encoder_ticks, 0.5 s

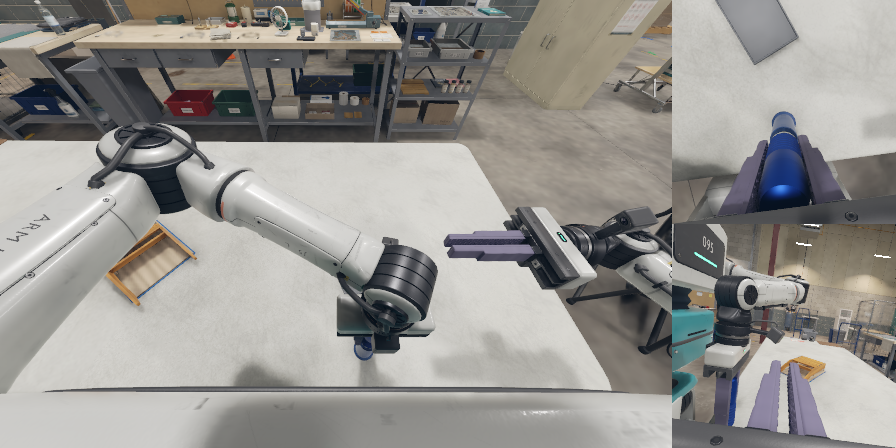R joints -9 64 -3 107 -28 74 -93, 340 -192 304, 0 100 0, 100 0 0, 10. L joints 85 -3 -102 114 -99 81 117, 239 -66 136, 0 0 -100, -1 -100 0, 37. Torso joints 408. Base. Head 0 52. Camera 145 0 610, 62 0 -79, 0 -100 0
1950,2772,2015,3266,1732,2888,986,10,3019,2017,888,3340,919,2972,3381,37,408,0,0,2048,2049,2640

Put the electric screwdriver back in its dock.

1950,2772,2015,3266,1732,2888,986,10,3020,2017,891,3342,921,2974,3383,57,408,0,0,2048,2050,2641
